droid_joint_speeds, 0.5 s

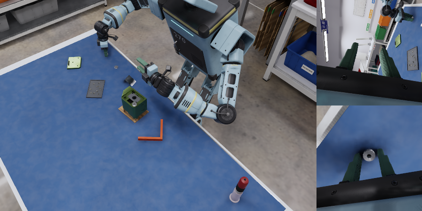R joints 4 64 2 101 -118 81 -140, 337 -529 15, 0 0 -100, 50 86 0, 34. L joints 62 37 -49 117 -64 36 -142, 412 -17 329, 0 -100 0, 0 0 -100, 45. Torso joints 455. Base. Camera 1017 871 1329, -40 -48 -78, -78 63 1

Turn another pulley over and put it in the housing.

[0.00, 0.00, 0.00, 0.00, 0.00, 0.00, 0.00, 0.98, 0.00, 0.00, 0.00, 0.00, 0.00, 0.00, 0.00, 0.59, 0.000, 0.000, 0.000, 0.000]
